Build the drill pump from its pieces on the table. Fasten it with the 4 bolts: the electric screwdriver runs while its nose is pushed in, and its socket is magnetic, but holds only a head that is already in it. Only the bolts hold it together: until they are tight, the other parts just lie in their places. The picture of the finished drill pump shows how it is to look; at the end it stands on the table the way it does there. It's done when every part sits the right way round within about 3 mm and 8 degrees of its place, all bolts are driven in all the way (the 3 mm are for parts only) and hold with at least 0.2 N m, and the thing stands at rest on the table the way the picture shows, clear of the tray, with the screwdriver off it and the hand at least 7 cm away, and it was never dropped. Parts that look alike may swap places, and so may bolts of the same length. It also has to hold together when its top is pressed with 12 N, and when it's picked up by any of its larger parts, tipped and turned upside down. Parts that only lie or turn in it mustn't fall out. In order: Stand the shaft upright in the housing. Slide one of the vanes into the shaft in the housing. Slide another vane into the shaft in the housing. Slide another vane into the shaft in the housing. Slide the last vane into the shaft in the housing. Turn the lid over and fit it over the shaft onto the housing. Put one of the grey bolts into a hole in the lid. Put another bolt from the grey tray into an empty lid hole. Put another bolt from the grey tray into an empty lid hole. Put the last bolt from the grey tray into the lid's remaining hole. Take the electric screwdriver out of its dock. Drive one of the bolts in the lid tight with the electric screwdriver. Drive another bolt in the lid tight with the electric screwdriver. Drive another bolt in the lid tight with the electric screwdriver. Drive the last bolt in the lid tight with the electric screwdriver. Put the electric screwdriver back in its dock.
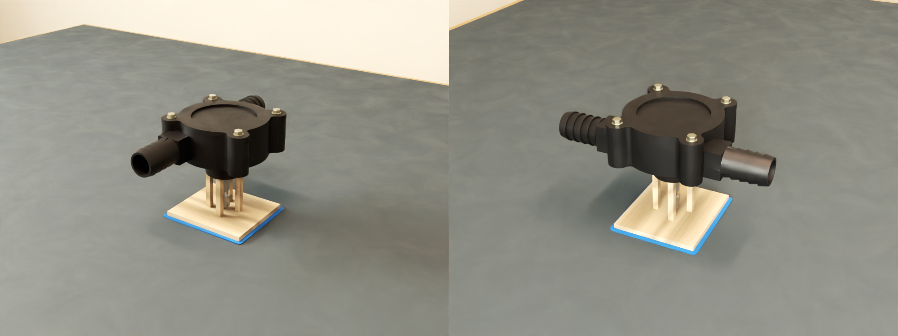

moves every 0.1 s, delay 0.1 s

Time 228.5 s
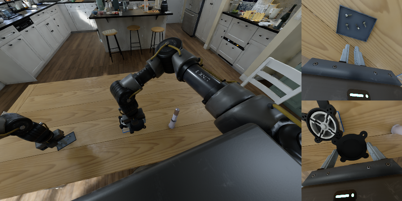C551 R479645319508600504595491531088e519548343 L362668293501600499576500566029e351559248

R516495513 L522494507498519495500
R523493520e525489510 L532491510498527493500
R530491526 L542488514498535491500
R535489530 L548487516499541489500
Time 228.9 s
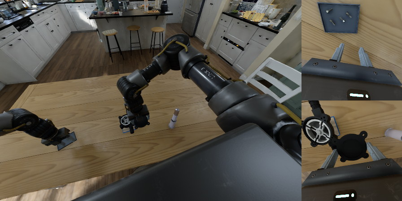C551 R486645325508600504595491531088e525547346 L371667296508600496591495541046e353559252

R538487533 L552486516500544487500
R539485536 L553485517502545485500
R539486535 L553486516504544484500
R539486535 L554486516505544483500
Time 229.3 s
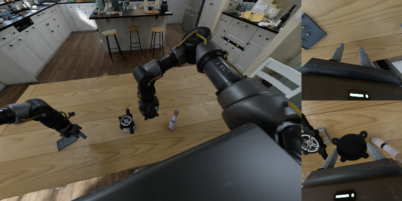C551 R500640338508600503595492531088e543542350 L392662302521597488596477482046e359555264

R539487535e544486500 L555484516507544483500
R539487534 L554484517508543482500e524492528
R538486533e538488496 L553485516510542481500
R534486531 L553484517511541480500
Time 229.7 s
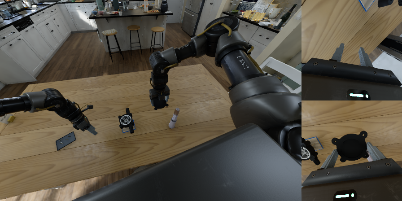C551 R518631354508600503595491531088e566533350 L417652310537591480552462423046e371549278

R528488526 L553484517513539479500
R522494519 L553488515514539478500
R514494513 L551485516516538477500
R508497507 L548486515516535478500
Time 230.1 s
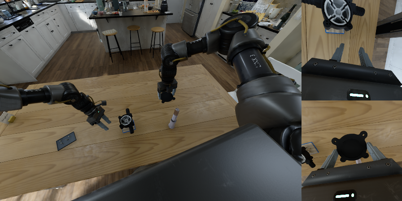C551 R527629363508600503595492531088e573532350 L435648317548584474500470405046e379550286

R504498503 L543487514515530480500
R501499501 L535492511513524484500
L524499508509516488500
L514506504506509492500
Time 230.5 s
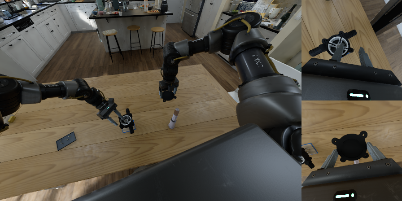C551 R528628364508600503595491531088e575532349 L451644322557576468457495410046e390550293

L506511502503504496500
L502511501
L500507500
hold
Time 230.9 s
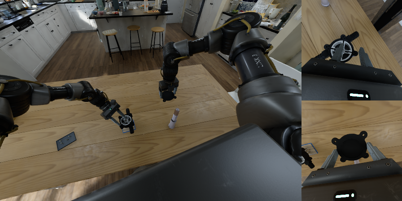C551 R528628364508600504595491531088e575532349 L454648323559574468452500412046e393554295

hold
hold
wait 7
L500501499
L499503498
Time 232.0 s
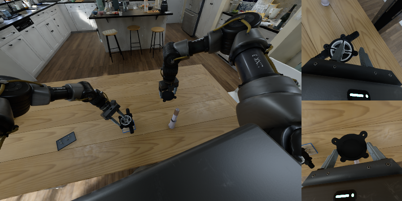C551 R528629364508600503595491531088e575532349 L454648323559574468452500412046e393554295

L499505497
L499505498
L499505498
L499504498
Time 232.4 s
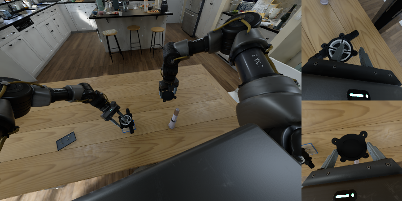C551 R528629364508600504595491531088e575532349 L454650322559574468452500412046e393555295

L499504498
L499504498
L499505498
L499505498
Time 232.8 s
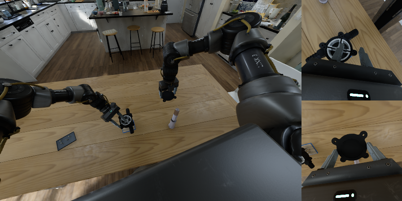C551 R528629364508600504595491531088e575532349 L453652321559574468452500412046e393557294

L499504498
L499504499
L499504500
L500504500
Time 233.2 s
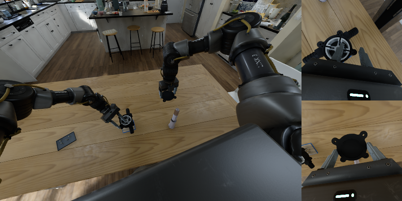C551 R528629364508600504595491531088e575532349 L453654321559574468452500412046e393558294

L500504500
L500504500
L499502499
L499501497
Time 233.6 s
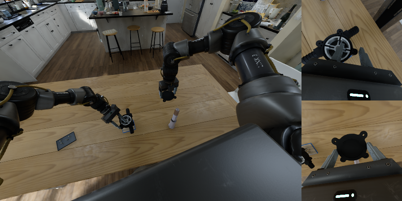C551 R528629364508600503595491531088e575532349 L453655321559574468452500412046e393559294

L498500496
L498500496
L498500497
L499500497
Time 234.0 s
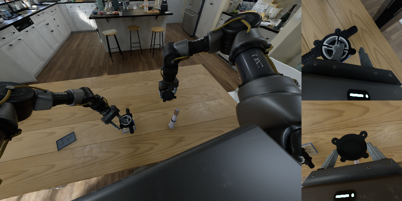C551 R528628364508600504595491531088e575532349 L452656320559574468452500412046e392559294

L499500498
hold
hold
hold
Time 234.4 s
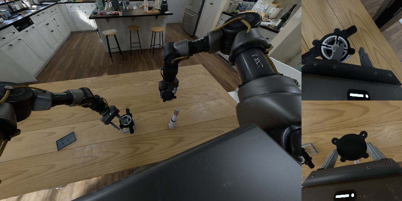C551 R528629364508600503595491531088e575532349 L452656319559574468452500412046e392559293

hold
L500499501
L501499503
L502499503
L502499503
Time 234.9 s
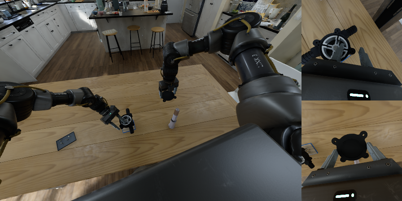C551 R528628364508600504595491531088e575532349 L452655320559574468452500412046e393559294

L501496502
L499491502
L494486506
L489483512
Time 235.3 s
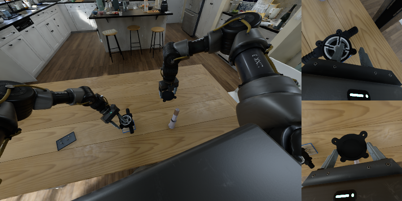C551 R528629364508600503595491531088e575532349 L452654321559574468452500412046e392558294

L488486513
L494492508
hold
hold
